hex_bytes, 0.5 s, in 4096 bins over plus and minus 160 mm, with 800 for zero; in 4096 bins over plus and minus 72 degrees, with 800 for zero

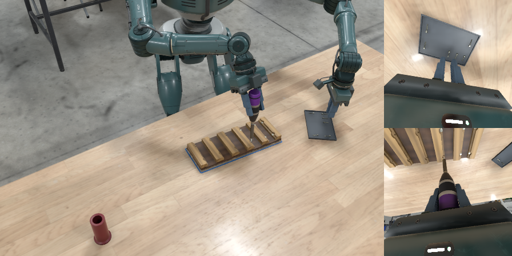R 200 776 882, 28 88 -39, 82 0 58, 36. L 497 890 999, -2 100 -1, 3 1 100, 14. Base. Camera 949, 0 70 72, 100 -1 0

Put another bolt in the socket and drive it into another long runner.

800800800800800800FFF7E58048497FB7EB7FDDE4800800800
